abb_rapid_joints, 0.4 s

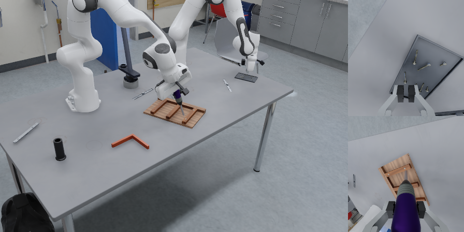R joints 5 8 21 131 29 35 7, 550 -99 211, 2 36 -93, -9 -93 -36, 35. L joints -34 27 -14 134 17 21 -19, 381 754 44, 0 0 -100, 70 -71 0, 7. Camera 1582 -1088 986, -61 58 -54, 67 74 4
T_ROB_R: MoveAbsJ [4.7,8.4,20.7,130.8,28.6,35.0,7.1], vmax, fine, tool0;
T_ROB_R: g_MoveTo 34.8;
T_ROB_L: MoveAbsJ [-34.1,26.5,-14.4,133.8,17.5,21.4,-18.6], vmax, fine, tool0;
T_ROB_L: g_MoveTo 7.0;

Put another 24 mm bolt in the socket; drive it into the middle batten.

T_ROB_R: MoveAbsJ [4.7,8.4,20.7,130.7,28.7,35.1,7.0], vmax, fine, tool0;
T_ROB_R: g_MoveTo 0.3;
T_ROB_L: MoveAbsJ [-34.0,26.4,-14.3,134.2,17.5,21.2,-18.7], vmax, fine, tool0;
T_ROB_L: g_MoveTo 11.0;
